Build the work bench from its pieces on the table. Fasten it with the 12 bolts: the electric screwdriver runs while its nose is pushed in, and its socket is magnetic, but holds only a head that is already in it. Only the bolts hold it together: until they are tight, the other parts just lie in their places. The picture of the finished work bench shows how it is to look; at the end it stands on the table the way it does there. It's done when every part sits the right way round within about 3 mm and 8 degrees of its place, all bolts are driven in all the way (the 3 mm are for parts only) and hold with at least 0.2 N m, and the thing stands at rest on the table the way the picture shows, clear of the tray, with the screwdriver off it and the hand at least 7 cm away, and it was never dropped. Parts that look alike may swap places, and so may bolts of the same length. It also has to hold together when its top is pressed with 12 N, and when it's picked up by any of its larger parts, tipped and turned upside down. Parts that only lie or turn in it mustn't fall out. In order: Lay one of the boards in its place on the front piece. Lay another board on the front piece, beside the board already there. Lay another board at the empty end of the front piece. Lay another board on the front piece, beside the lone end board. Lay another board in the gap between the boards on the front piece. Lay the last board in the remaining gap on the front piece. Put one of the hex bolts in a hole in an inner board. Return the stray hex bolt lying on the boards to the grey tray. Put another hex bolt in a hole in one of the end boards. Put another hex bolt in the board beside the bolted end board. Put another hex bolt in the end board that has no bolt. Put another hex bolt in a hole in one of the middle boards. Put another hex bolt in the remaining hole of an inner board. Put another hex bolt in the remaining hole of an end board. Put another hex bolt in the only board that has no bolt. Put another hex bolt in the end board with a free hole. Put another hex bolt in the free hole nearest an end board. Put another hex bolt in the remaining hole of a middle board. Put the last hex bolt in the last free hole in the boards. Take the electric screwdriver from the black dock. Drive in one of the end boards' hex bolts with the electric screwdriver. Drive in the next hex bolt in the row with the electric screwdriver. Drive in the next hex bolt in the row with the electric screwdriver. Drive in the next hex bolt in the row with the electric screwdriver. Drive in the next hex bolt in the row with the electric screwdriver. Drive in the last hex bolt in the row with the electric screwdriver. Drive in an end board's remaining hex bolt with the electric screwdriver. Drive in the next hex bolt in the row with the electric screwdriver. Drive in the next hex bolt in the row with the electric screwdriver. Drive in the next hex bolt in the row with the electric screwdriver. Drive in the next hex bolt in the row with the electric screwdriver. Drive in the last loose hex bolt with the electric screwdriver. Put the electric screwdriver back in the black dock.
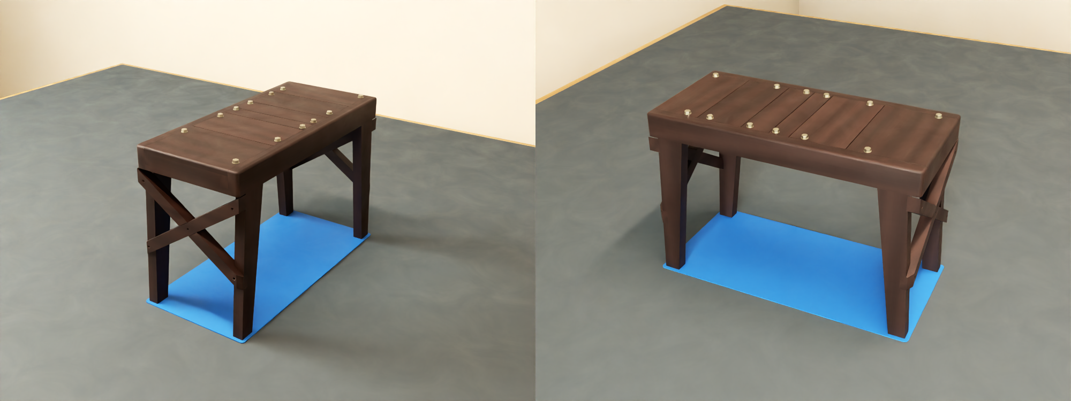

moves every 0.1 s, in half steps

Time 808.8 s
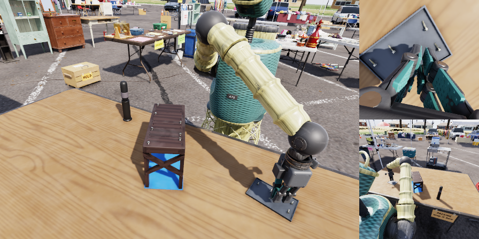C531 R590626351503600500498500400006e533516444

Re557468513
Re551474511
hold
hold
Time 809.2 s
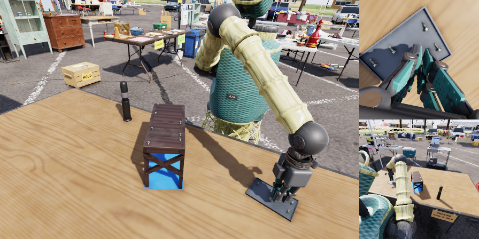C531 R590626351503600500498500400006e542511447

hold
hold
hold
hold
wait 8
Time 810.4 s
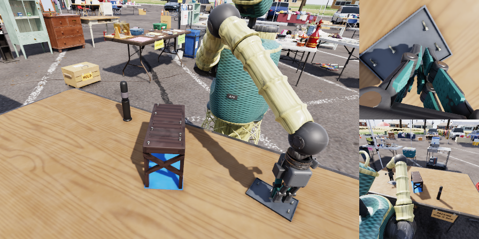C531 R590626350503600500498500400006e542511447

R496496502
R492490504501500498500
R480480509501500496500
R466470516499498492500
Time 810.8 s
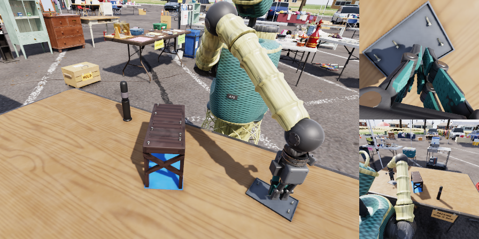C531 R587624351504600500498500400006e539510448

R451458524500498484500
R438446531501496477500
R429438535502494470500
R427434538501494464500e344498550
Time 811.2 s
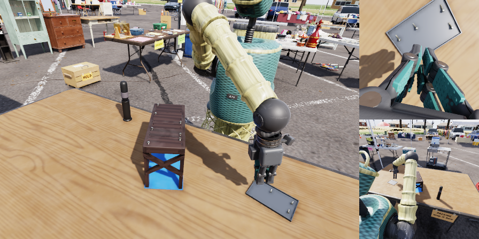C531 R575613357519598500501499400006e518503456

R425432539501492459500e346506557
R424432538502492454500e355514559
R428430536501492452500
R428432536500490448500
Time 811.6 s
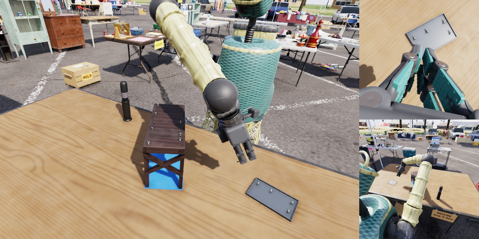C531 R557596367553585502507497400006e486506469

R424432538498490446500
R421434538498492446500
R420440537497494448500e376588561
R414450538495494449500
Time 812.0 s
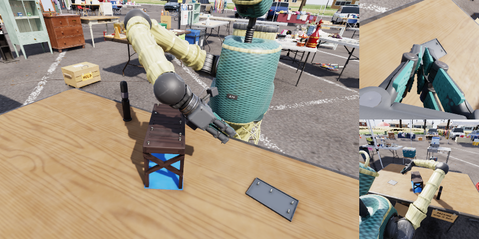C531 R540583375580559503510491401006e457521482

R406462541496494452500
R402470543496494455500e415588562
R403478541496496461500
R404484540498496467500e441568555
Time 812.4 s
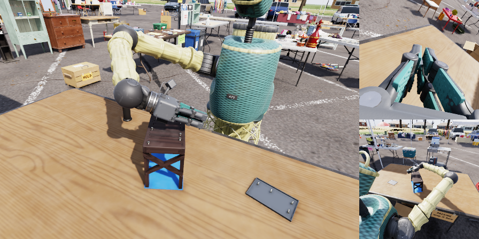C531 R519577384594533504509485402006e439538496

R414492538499498476500
R430502530498498483500
R455512520
R478518508500498497500
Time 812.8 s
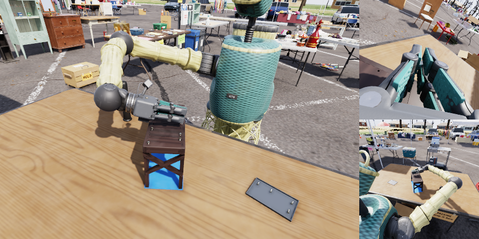C531 R506578390597523504508483402006e431546504

R496516502
hold
hold
hold
hold
R500500500
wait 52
R501502498
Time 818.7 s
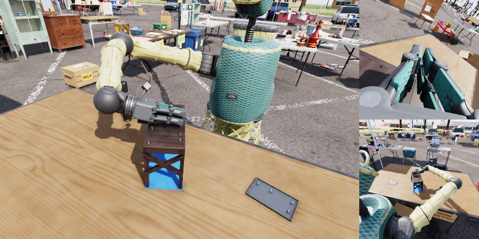C531 R505579390597523505509483402006e431547504

R500506497
R498506499
R500506500
hold
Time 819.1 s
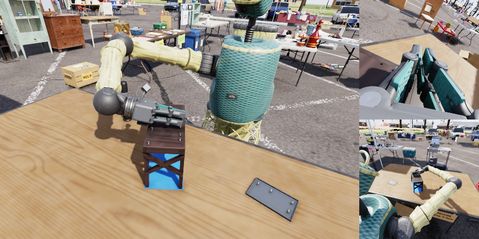C531 R505580389597523505509483402006e431548504

R503502500
R500502500
R500502500
R500502500
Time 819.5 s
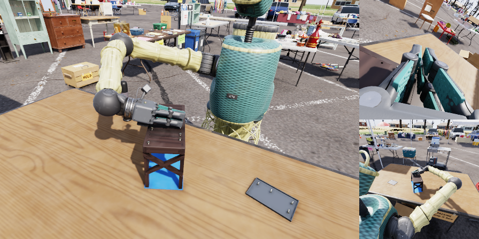C531 R505581389597523505509483402006e431548504

R503502500
R503504500
R500504500
R500504500
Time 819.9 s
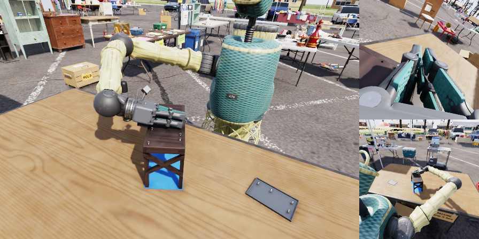C531 R505582389597523505509483402006e431548504

R500504500500500500515
R503502500500500500506
hold
R500500500
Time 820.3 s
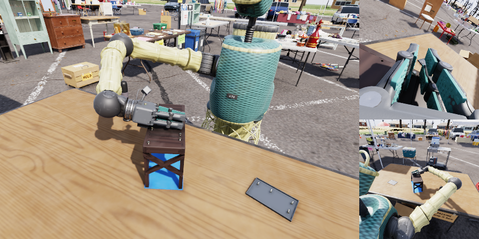C531 R505582389597523505509483402011e431549504

hold
hold
hold
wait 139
R503494500
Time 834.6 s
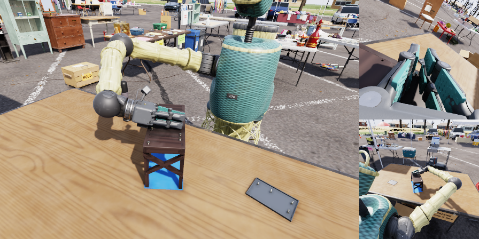C531 R505582389597523505509483402012e431549504

R503486500
R515480494496498502500
R534478484487498503497
R556484471472494508500
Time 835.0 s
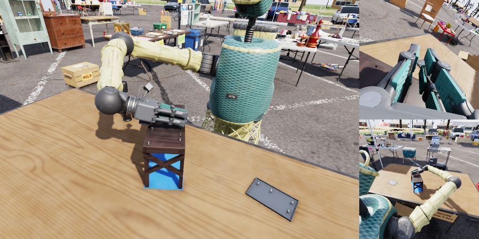C531 R508579388597524505510479403009e432546502

R570494462453486516500
R574502458442482519500e528494451
R570508462438478521500
R561510467436476520500
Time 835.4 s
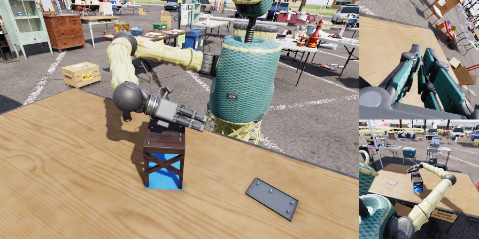C531 R523579379592538505527446420008e438544492

R556510471436474520500
R551512473439470520500e525498464
R547514474441468521500
R546516476442464522500
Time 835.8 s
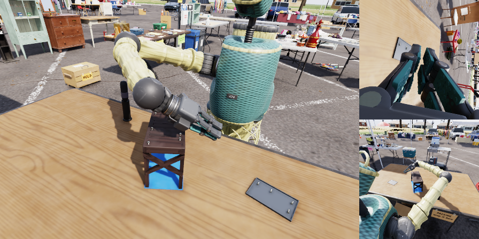C531 R535582373585553504550423461008e444543484

R545518477444462524500e528496463
R543520476445460522500
R540522476448458522500
R538522480451456521500
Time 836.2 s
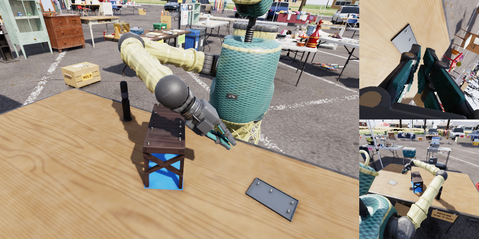C531 R544586368574568503567427511008e451543476

R538522480451454521500
R535526480452452523500e531502466
R535526480455450523500
R537526481460448524500
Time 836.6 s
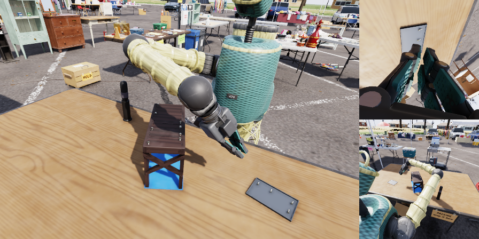C531 R551592364561580502564450559008e458543468

R537526481462446523500
R537528481462444523500e539502462
R535528480465444523500
R535528480468442523500
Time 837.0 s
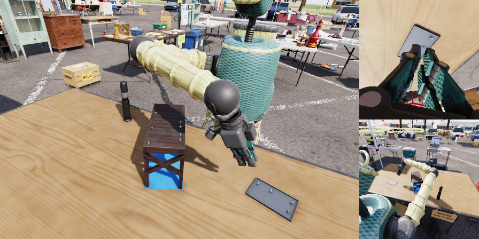C531 R558597360547588501542476588008e467543460

R538528480470440524500e549502463
R538530480474438525500
R538532480477438525500
R542530478480438525500e556504461
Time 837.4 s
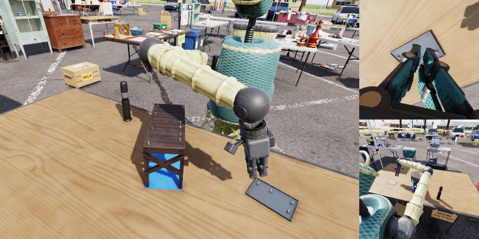C531 R567604355529596500494502600008e479543452

R544532479482436524500
R546538476484434526500
R549540473487434525500e576510459
R557542469489436525500
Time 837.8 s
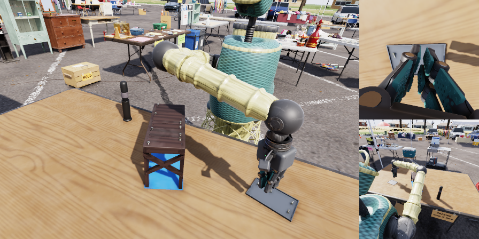C531 R577612349511599498446508584008e493545442

R561548467494440523500
R556552471496452520500e580526463
R542552478497468513500
R524542486498484506500
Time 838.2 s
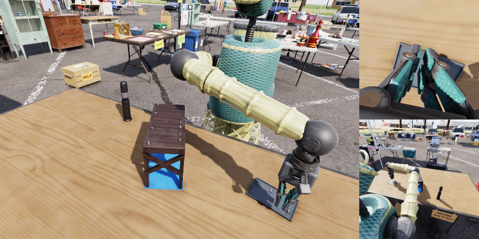C531 R588623343498600497419500559008e510550435

R509530495
R503516500
hold
hold
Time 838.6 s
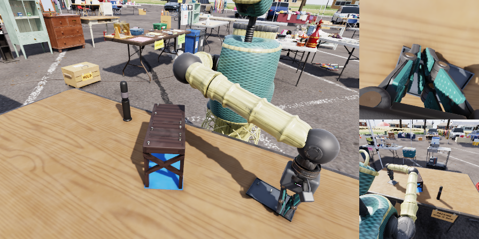C531 R589627343497600497418500557008e512552434

R500500500
hold
hold
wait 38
R504502495
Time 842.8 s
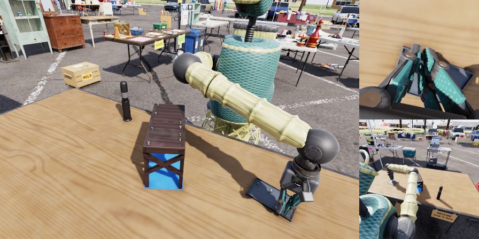C531 R589627342497600496418500557008e512552434

R509506489
R514510483
R515514482
R510514488e516518493
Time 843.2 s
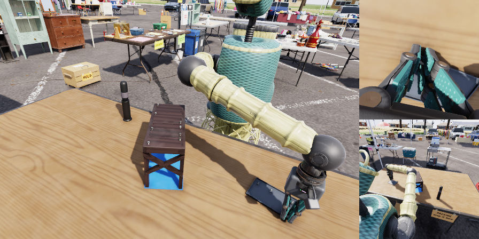C531 R592629339497600497418500557008e516554432

R504510495500502500500
R499506502500510500500
R496502505500518500500
R492500509500530500500
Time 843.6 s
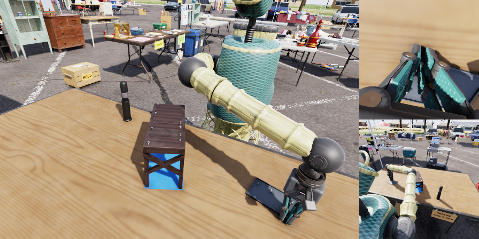C531 R592631339497600497424499565008e517555432

R488500511500540500500e488490505
R488498514500546500500
R489498517500550500500e486486507
R490498518500552500500
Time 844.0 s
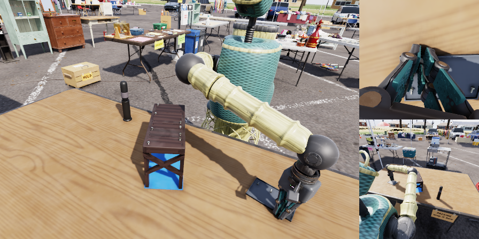C531 R589631342496600498452500587008e514552433

R492500519500554500500e489486507
R495500519500554500500
R496500520500554500500
R496498520500554500500e493484505
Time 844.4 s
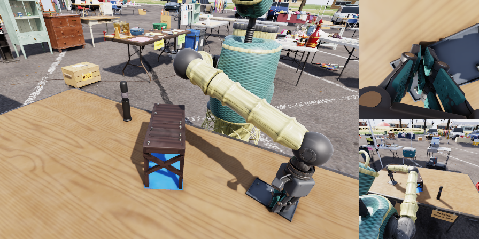C531 R588631347496600499490500600008e512548435

R499500520500552500500
R500500518502552501500
R505500519503554500500e500484503
R507498519500552500500
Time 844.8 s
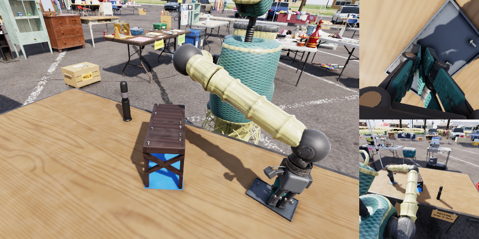C531 R588631351496600502530500595008e512544436

R504500517500550500500e499486504
R506500515500542500500
R507498511500532500504
R505492507500520500500
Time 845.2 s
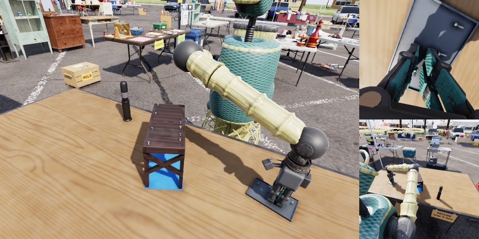C531 R590630354496600502556500583012e512541437

R503486503501506498500
R497488497501492498500
R494494495500480500500
R494498495498480499500e492512501
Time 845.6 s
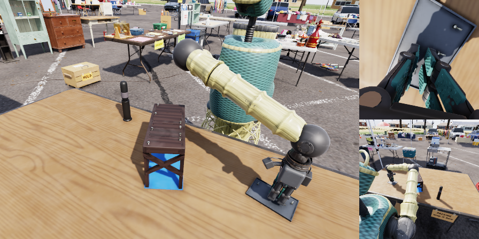C531 R589628353496600502549500587012e512540437

R495498496498486499500
R497500497500492500500
hold
hold
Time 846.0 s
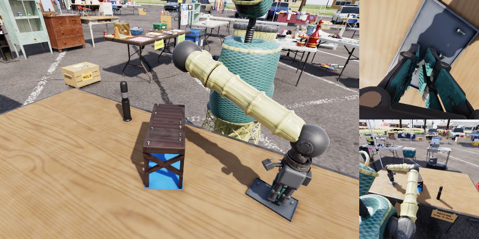C531 R589628353497600502545500589012e511542437

hold
hold
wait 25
R500500500500498500500
R500500500500494500500
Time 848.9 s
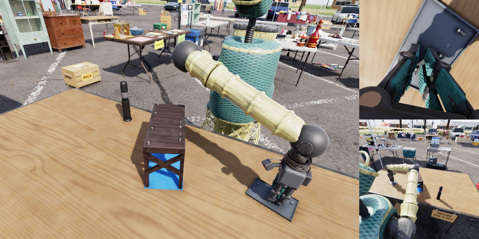C531 R588628353497600502545500589012e511542437

R498502499500490500500
R498504499500486500500
R498508499500486500500
R500510500500488500500
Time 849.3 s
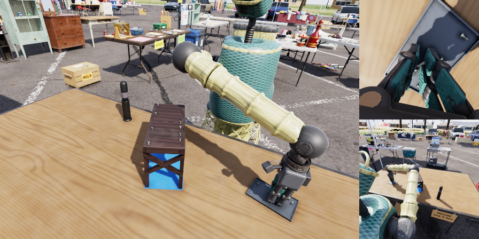C531 R588630352497600502536500593012e511543437

R500512500
R500510500
R500508500
hold
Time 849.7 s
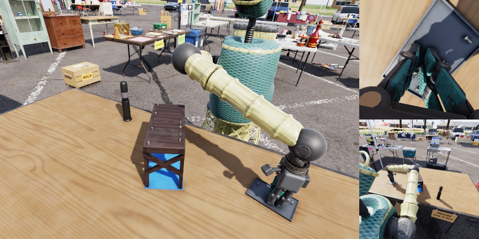C531 R588632352497600501534500594012e511544437

R500502500500500500494
R500502500500500500494
R500502500500500500495
hold
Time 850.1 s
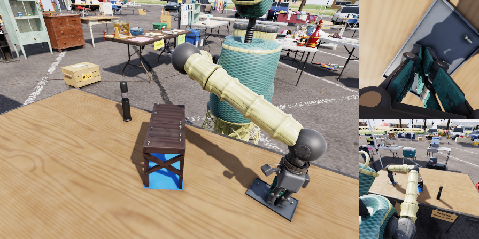C531 R588632352497600501534500594006e510544437

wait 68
R500500500
R499492502
R495480506e492492504
R484468516500498503500
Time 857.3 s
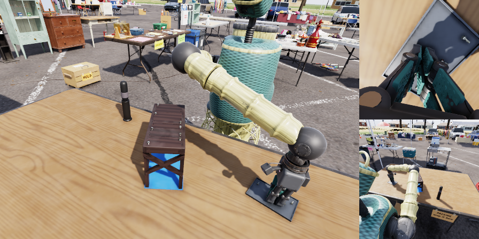C531 R588630353497600501534500594006e510543437

R468462528499498507500
R451458543498496514500e468450528
R440456554501494521500
R432456560503492528500e479432537
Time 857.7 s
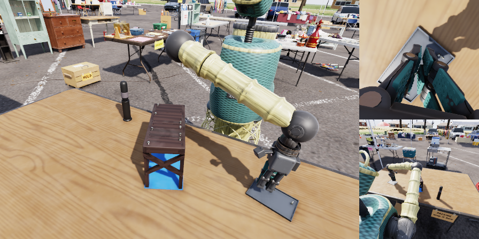C531 R578621361487599500531504595006e503532443

R429454563502490535500
R428454562502490541500e502426538
R428454562504490545500
R428456562504488548500e523430535
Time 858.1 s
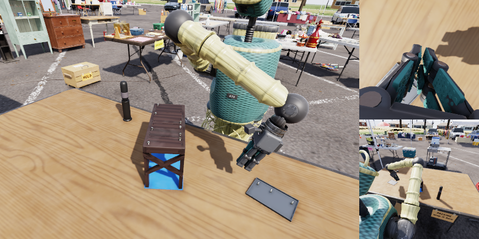C531 R562612374460592499521511597006e503516452

R429454563505488551500
R429452563506488552500e536434535
R429448563508490553500
R429448563510492553500e540442533
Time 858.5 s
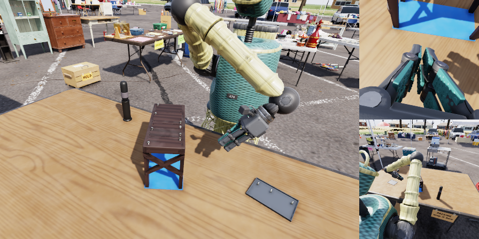C531 R547601388430571496507513599006e509501460

R429446563512492551500
R429448560510494550500
R429448560510494547500e586424553
R432448560509496542500e609416563
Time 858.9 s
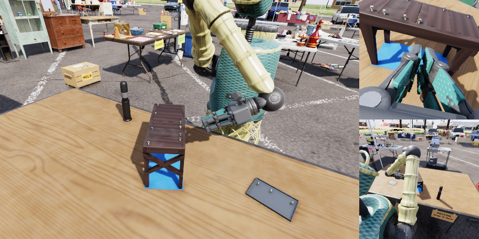C531 R533592400411546495499508600006e520487470

R432444560508498538500
R429448558507500532500
R431460552506500524500e507468542
R443470544504500517500
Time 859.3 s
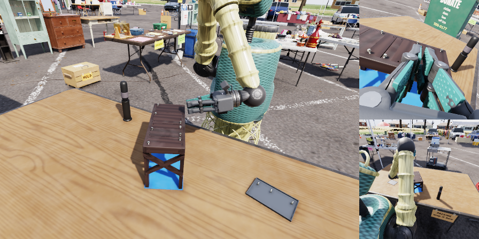C531 R516580413402520495495501600006e530476481

R459482534502500510500e489486522
R477500518501500506500
R491512505
R498510499
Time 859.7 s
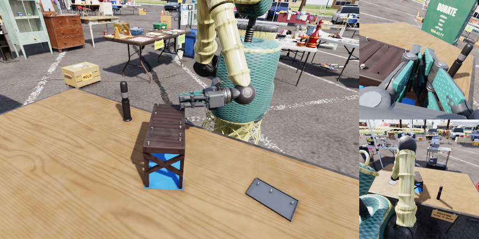C531 R510579418401515495495500600006e529474484

hold
R502500501
hold
hold
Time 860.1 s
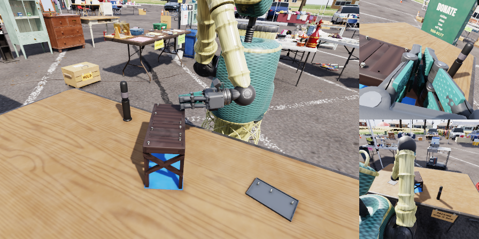C531 R510579418401515495495500600006e529475483

hold
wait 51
R500502500
R503504500
R503506500
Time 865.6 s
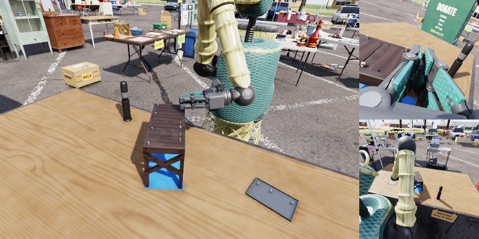C531 R510580418401515495495500600006e529475483

R503506500
R502506501
hold
R500502500
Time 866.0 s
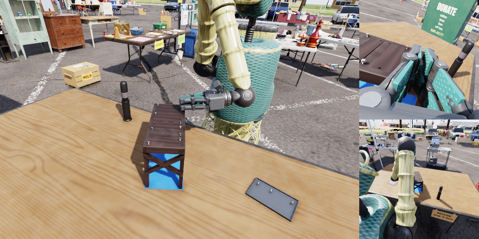C531 R510581418401515495495500600006e529475482

R500504500
hold
R500504500
R502504501
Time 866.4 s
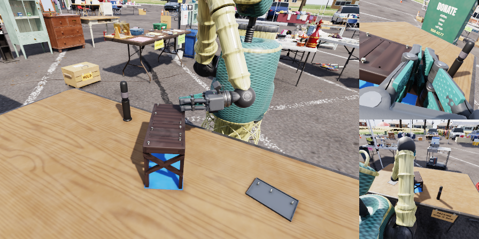C531 R510582418401515495495500600006e530476481

R502506501
hold
R500504500500500500504
hold
